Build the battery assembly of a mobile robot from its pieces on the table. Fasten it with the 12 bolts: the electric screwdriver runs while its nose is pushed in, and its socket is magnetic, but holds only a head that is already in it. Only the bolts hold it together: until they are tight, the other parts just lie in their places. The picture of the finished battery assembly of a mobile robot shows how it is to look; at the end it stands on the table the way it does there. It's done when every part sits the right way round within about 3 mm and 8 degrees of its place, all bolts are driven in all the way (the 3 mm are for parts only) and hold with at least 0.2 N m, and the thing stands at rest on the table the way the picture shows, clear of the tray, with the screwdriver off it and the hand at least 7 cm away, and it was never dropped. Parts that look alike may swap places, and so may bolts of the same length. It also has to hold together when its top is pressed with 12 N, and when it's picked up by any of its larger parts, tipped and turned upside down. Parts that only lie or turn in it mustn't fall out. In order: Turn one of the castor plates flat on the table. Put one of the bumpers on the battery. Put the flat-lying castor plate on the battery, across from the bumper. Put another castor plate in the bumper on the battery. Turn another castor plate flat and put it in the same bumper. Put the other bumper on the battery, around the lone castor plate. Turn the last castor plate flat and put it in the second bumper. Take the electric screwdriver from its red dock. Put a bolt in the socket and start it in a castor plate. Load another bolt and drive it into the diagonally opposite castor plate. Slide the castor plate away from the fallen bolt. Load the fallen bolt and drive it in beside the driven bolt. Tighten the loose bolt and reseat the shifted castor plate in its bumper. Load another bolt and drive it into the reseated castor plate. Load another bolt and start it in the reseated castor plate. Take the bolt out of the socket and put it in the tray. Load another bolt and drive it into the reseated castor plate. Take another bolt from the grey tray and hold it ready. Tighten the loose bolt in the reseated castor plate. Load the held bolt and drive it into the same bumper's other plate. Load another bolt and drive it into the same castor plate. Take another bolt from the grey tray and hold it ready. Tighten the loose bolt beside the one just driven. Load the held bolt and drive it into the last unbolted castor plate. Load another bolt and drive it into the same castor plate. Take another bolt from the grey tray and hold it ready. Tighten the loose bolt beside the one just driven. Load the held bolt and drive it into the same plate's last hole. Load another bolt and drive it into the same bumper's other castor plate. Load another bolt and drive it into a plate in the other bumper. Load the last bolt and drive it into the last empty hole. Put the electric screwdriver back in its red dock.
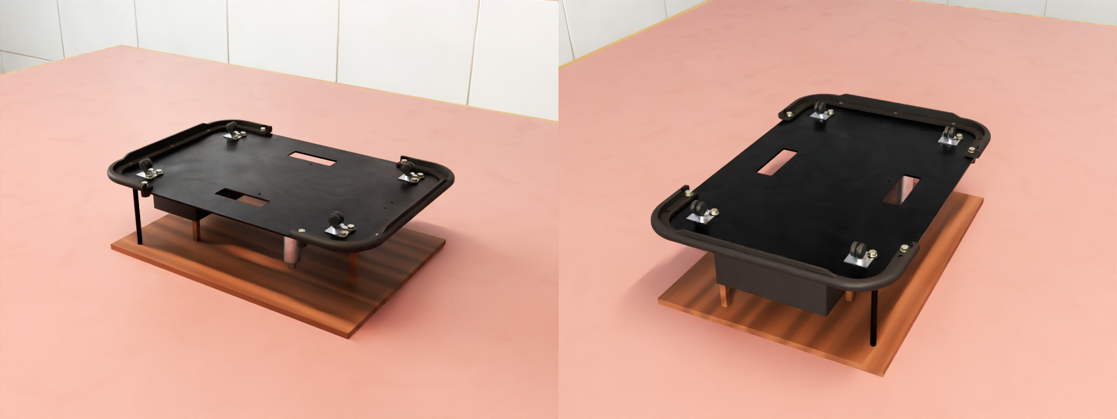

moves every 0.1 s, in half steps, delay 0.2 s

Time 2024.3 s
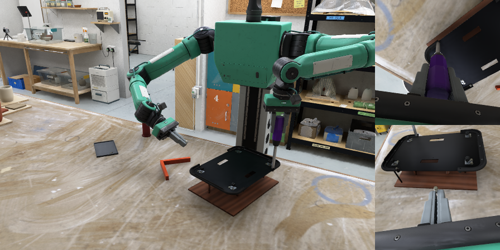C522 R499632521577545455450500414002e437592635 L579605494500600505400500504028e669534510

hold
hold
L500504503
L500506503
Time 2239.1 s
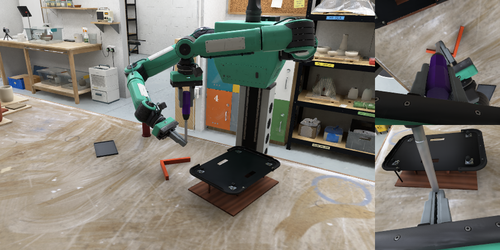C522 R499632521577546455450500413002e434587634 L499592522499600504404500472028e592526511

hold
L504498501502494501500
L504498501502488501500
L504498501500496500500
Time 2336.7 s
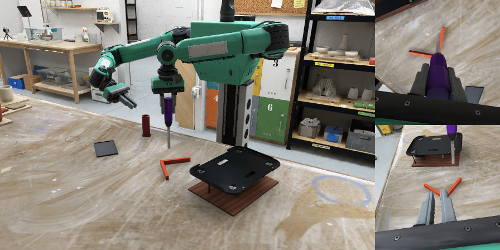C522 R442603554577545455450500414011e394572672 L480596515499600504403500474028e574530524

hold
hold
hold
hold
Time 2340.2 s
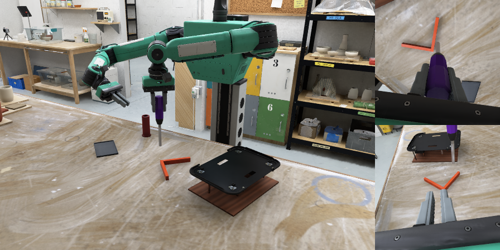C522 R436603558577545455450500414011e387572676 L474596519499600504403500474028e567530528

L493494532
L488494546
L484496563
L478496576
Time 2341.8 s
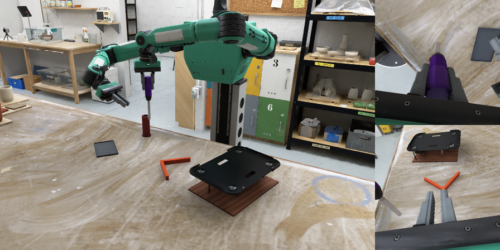C522 R436603558577545455450500414011e387572676 L455592583499600504403500474028e540522541

L479494582
L483498570
L487498555
L491498538
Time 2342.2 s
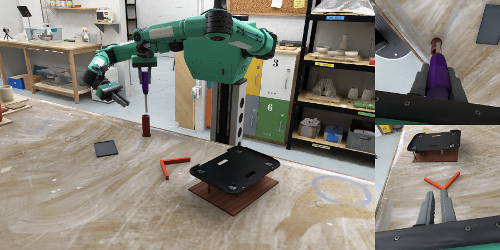C522 R436603558577545455450500414011e387572676 L449591602499600505404500473028e529520550

L496498522
L500500513
hold
L503498502
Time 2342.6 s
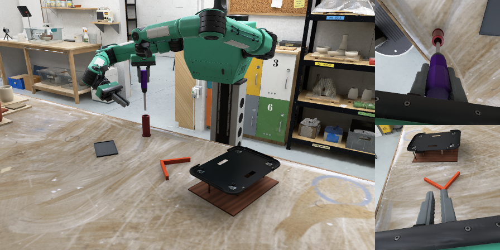C522 R436603558577545455450500414011e387572675 L447591610498600505404500473028e524520555

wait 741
L503502500
L502508501
L502514501
L503522502
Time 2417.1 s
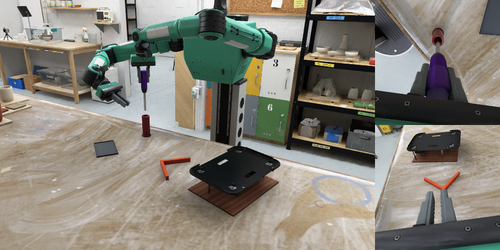C522 R436603558577545455450500414011e387572676 L447592610498600505404500473028e524521556

L505532504
L505542504
L504548505
L502554504
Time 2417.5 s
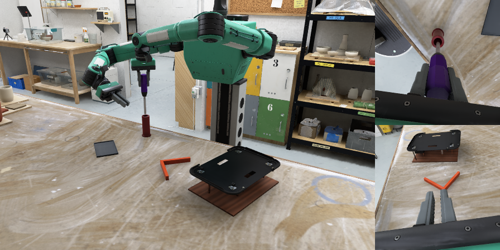C522 R436603558577545455450500414011e387572676 L447598610498600505404500473028e523524555

L503556500
L504554498
L504550501499500502500
L503542502
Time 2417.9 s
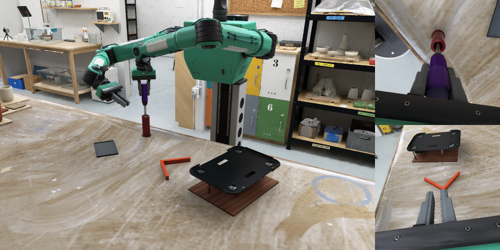C522 R436603558577545455450500414011e387572676 L446610611499600505404500473028e521530556

L502534504
L502526501
L503518500
L504512498
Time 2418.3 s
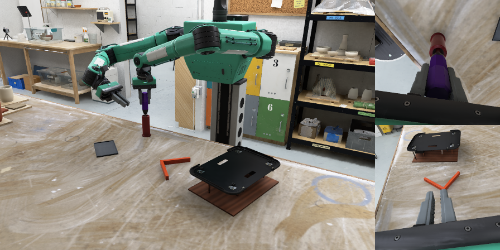C522 R436603558577545455450500414011e387572676 L446620611498600504404499473028e519535556

L503508500
L503504500
L503502502
hold
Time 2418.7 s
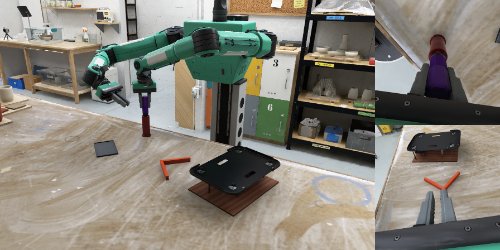C522 R436603558577545455450500414011e387572676 L447624610498600504404499473028e518537556

L503498502
hold
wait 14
L503500502501500498527
hold
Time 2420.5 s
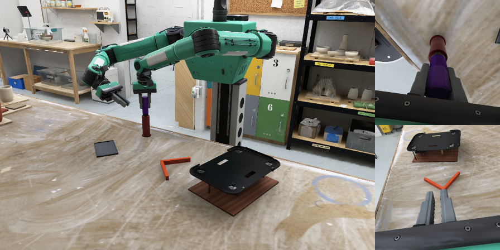C522 R436603558577545455450500414011e387572676 L447625610498600504404499473028e518537556

hold
hold
L503496500
L503492500
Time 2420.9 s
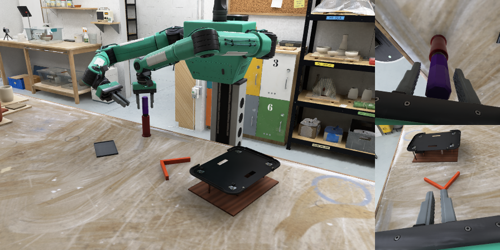C522 R436603558577545455450500414011e387572676 L447625610499600504404500473055e518538556

L503484500
L502472501
L502460501
L504446501
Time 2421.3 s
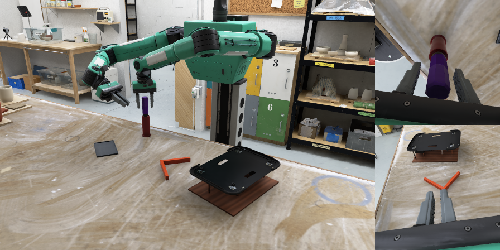C522 R436603558577545455450500414011e387572676 L447623610499600505404500473055e519537556

L506434499
L506430499
L504432501
L502438501
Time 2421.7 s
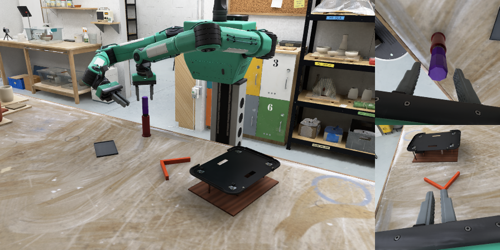C522 R436603558577545455450500414011e387572676 L447612610499600504404500473055e520531556

L500452503
L502468501
L503480500
hold
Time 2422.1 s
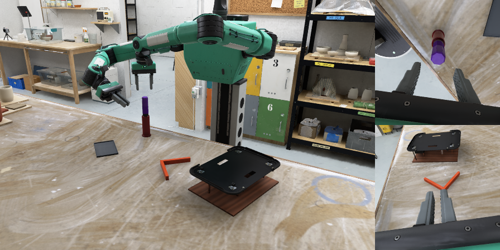C522 R436603558577545455450500414011e387572676 L447600610499600504404500473055e522524556

L503496502
L503498502
hold
hold
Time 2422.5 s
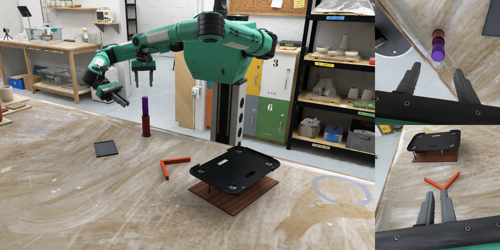C522 R436603558577545455450500414011e387572676 L447597610499600505404500473055e523523556

hold
hold
hold
hold
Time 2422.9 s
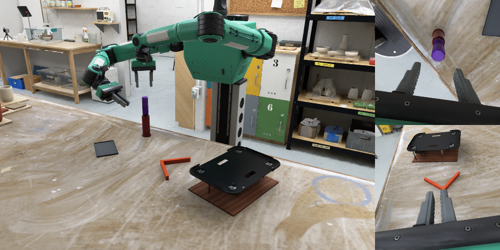C522 R436603558577545455450500414011e387572675 L447597610499600505404500473055e523523556

hold
hold
hold
hold
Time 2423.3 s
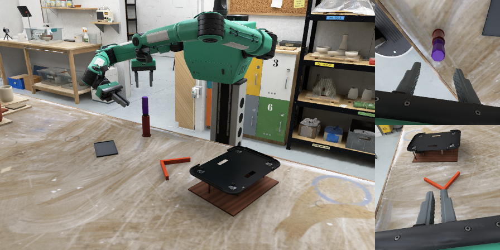C522 R436603558577545455450500414011e387572675 L447597610499600505404500473055e523523556

done
